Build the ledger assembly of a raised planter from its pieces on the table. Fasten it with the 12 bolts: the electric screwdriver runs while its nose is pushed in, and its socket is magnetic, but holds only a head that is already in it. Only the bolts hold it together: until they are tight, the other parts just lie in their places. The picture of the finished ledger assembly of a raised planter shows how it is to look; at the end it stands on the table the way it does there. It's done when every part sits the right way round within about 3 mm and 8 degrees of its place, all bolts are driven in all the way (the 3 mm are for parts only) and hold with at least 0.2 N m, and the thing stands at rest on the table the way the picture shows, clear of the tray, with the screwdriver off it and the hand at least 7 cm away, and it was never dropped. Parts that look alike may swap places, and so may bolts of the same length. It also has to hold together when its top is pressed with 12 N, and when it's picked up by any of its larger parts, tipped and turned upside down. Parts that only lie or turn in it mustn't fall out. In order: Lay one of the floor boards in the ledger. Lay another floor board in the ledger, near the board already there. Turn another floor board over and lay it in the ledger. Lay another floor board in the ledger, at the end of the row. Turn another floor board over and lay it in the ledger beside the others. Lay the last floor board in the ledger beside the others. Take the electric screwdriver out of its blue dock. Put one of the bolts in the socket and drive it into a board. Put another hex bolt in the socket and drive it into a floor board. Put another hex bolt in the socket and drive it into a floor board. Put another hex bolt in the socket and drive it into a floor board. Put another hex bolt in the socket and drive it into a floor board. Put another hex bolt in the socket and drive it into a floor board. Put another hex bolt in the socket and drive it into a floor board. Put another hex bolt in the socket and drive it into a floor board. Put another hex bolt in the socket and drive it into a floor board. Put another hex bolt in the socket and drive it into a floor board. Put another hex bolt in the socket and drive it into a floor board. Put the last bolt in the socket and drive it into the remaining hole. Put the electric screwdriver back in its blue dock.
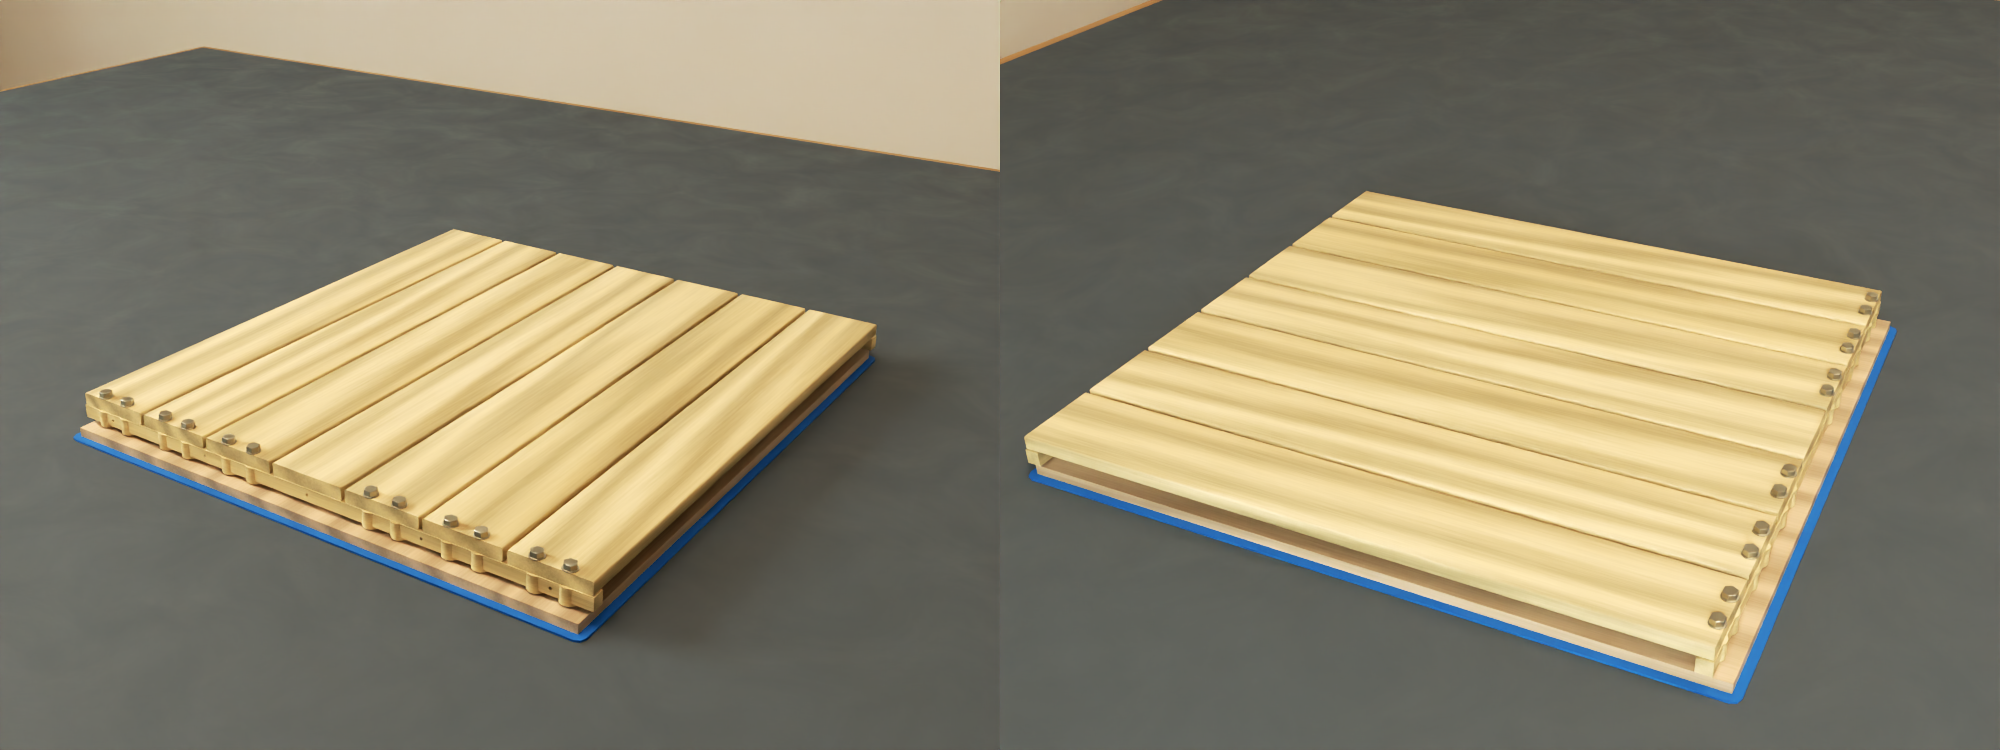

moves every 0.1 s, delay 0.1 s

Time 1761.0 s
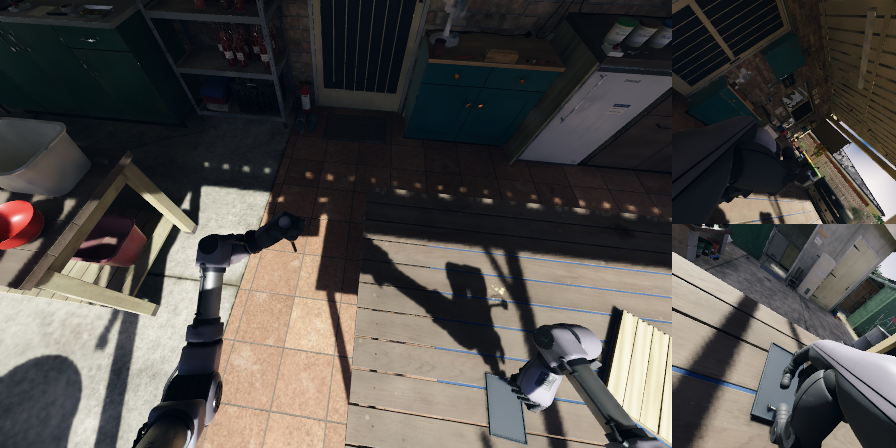C560 R626712232499600500456499410008t515530608i522563610m505544574r489540566l473538559e616628187 L478641321593489465465507406000t535437603i521463569m505464568r489467563l474467557e425652233 E500560

R500515501 Li497492487m505492490r503488492l502491492
Li497492488m505492490r503489492l502491492
Li497492488m505492490r503489492l502491492
Li497492487m505492490r503488492l502491492
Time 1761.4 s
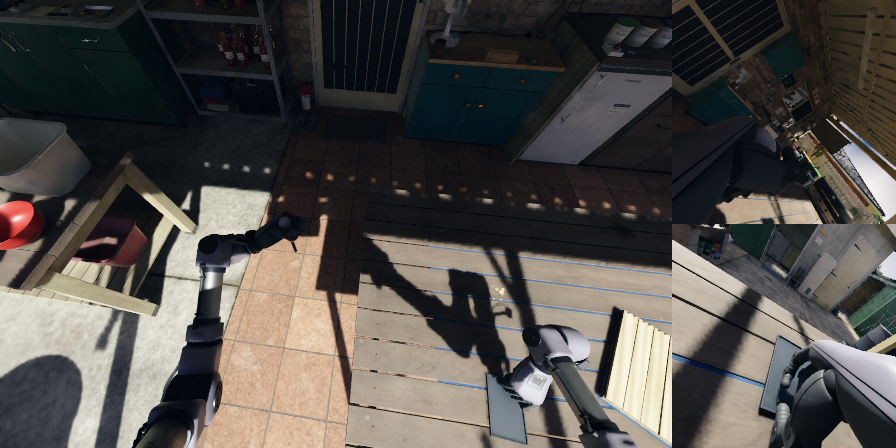C560 R626716232499600500456499410008t515530608i522563610m505544574r489540566l473538559e613633188 L478641321593489465465507406000t535437603i521463569m505464568r489467563l474467557e425652233 E500560

Li497492487m505492490r503488492l502491492
Li497492487m505492490r503488492l502491492
Li497492488m505492490r503488492l502491492
Li497492488m505492490r503488492l502491492
Li497492487m505492490r503488492l502491492
Li497492487m505493490r503489492l502491492
Li497492487m505493490r503489492l502491492
Li497492488m505492490r503488492l502491492
Li497492488m505492490r503488492l502491492
Li497492487m505492490r503488492l502491492
Li497492487m505492490r503488492l502491492
Li497492487m505492490r503488492l502491492
Li497492488m505492490r503488492l502491492
Li497492488m505492490r503488492l502491492
R499501499 Li497492487m505493490r503488492l502491492
R497502498 Li497492487m505493490r503489492l502491492
R496503498500501500500 Li497492487m505492490r503489492l502491492
R496503498 Li497492488m505492490r503488492l502491492
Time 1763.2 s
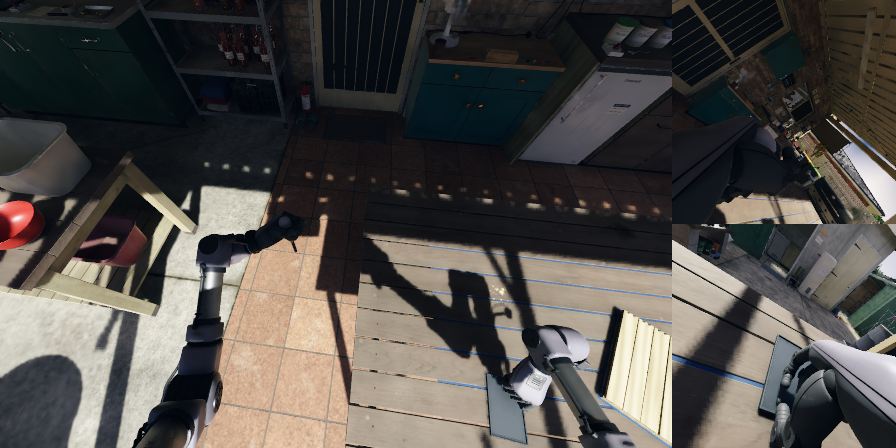C560 R626716232499600500456499410008t515530608i522563610m505544574r489540566l473538559e612633188 L478641321593489465465507406000t535437603i521463569m505464568r489467563l474467557e425652233 E500560

R498504499500501500500 Li497492488m505492490r503488492l502491493
R500504499 Li497492487m505492490r503488492l502491493
R500504500 Li497492487m505493490r503488492l502491492
R500504500 Li497492487m505493490r503489492l502491492
